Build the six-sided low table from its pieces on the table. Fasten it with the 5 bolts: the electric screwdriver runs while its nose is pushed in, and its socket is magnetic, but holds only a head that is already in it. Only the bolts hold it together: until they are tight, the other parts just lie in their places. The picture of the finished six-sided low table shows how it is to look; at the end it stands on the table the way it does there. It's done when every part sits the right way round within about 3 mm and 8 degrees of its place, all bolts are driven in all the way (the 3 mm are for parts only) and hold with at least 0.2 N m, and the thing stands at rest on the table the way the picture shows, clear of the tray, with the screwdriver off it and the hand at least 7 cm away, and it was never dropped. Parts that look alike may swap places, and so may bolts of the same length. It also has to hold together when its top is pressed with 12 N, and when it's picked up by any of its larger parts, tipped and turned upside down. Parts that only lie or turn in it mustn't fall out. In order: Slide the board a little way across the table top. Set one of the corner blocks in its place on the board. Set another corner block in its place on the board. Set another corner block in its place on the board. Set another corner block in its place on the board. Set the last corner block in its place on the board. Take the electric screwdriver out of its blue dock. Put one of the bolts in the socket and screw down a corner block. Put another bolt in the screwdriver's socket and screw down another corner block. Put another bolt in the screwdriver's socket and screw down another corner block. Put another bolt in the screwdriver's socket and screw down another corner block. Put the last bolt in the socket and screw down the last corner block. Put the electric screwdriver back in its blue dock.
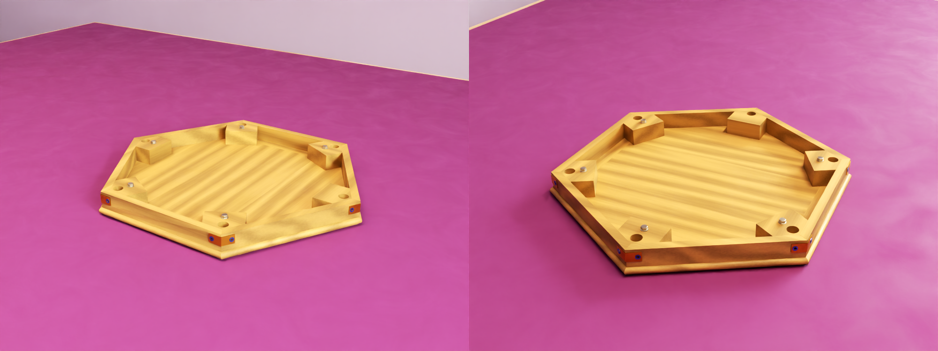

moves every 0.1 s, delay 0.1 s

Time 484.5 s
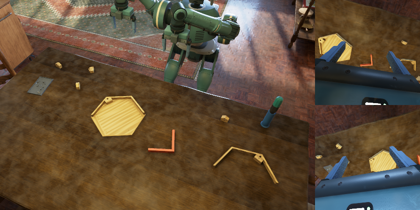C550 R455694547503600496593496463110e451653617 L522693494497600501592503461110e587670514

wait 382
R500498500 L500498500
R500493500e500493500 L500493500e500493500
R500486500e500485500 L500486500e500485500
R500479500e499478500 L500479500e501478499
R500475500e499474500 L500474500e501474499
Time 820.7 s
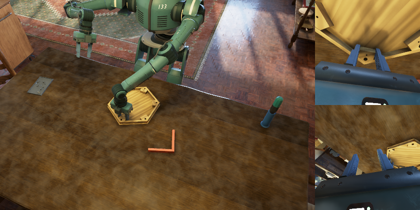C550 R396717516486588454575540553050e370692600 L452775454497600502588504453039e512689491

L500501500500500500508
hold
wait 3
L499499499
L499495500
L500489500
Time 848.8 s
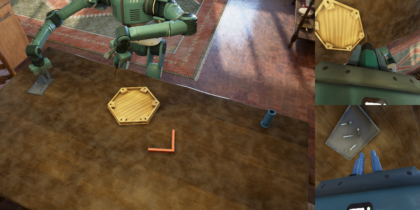C550 R327766524505600501571496570018e339705596 L450704492479595523443469576034e534654500

B500481500
B500486500
B500491500
hold
hold
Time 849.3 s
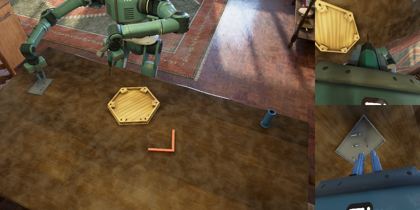C550 R320766527505600501571496570018e331705599 L442704495479595523443469576034e525654503

hold
hold
hold
hold
hold
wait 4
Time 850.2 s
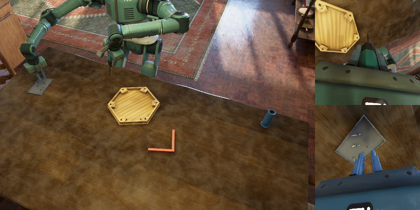C550 R320766527505600501571496570018e331705599 L443704495479595523443469576034e525654503

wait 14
R500501500 L500501500
R500503500 L500504500
R501506500 L501509500
R501509500 L501512500
R501512501 L501514500
R500513501 L500513500
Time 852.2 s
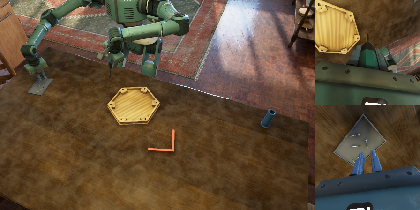C550 R320769527505600501571496570018e331706599 L443708495479595523443469576034e525656503

R500512500 L500510500
R500510500 L500507500
R500508500
R500505500
R500502500
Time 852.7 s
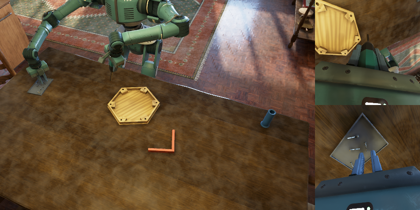C550 R320774527505600501571496570018e332708599 L443713495479595523443469576034e526658502

hold
R500500500
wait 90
R500500500500500500492
R499501501
R498502502
R498503503500501500500
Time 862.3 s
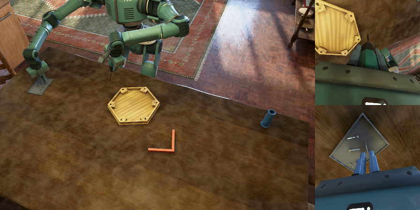C550 R320775527505600501571496570010e332708599 L443713495479595523443469576034e526658502

R498504502
R497504502500501500500
R497504503500501500500
R497504503500502500500
R497504503
